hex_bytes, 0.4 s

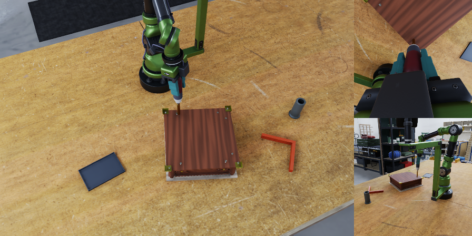R 12 854 738, 13 99 -8, -48 -1 -88, 33. Camera 1097, 1 81 58, 100 -1 0

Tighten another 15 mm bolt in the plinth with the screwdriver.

84A805769800800800BD3
